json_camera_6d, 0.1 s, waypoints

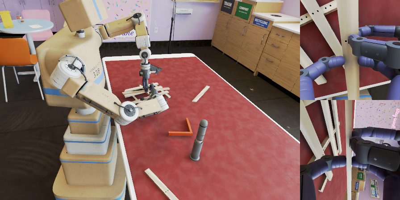R 1 -65 1285, -21 -39 89, 2 -92 -40, 4, tips 0 -12 130, 0 8 130. L -31 -58 1277, -1 91 40, 21 40 -89, 19, tips 0 20 130, 0 -16 131. Base. Camera 758, 6 -83 -56
{"right": {"position": [0.001, -0.065, 1.285], "rotation": [-0.977, 0.069, -0.203, 0.018, -0.917, -0.399], "gripper": 0.004, "thumb": [0.000, -0.012, 0.130], "index": [0.000, 0.008, 0.130]}, "left": {"position": [-0.031, -0.058, 1.277], "rotation": [0.977, -0.076, 0.200, 0.213, 0.398, -0.892], "gripper": 0.019, "thumb": [0.000, 0.020, 0.130], "index": [0.000, -0.016, 0.131]}, "base": [0.000, 0.000, 0.000]}

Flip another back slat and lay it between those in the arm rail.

{"right": {"position": [0.001, -0.065, 1.285], "rotation": [-0.977, 0.075, -0.198, 0.012, -0.914, -0.405], "gripper": 0.021, "thumb": [0.000, -0.020, 0.130], "index": [0.000, 0.018, 0.130]}, "left": {"position": [-0.031, -0.058, 1.276], "rotation": [0.978, -0.059, 0.200, 0.207, 0.396, -0.895], "gripper": 0.005, "thumb": [0.000, 0.013, 0.127], "index": [0.000, -0.003, 0.124]}, "base": [0.000, 0.000, 0.000]}
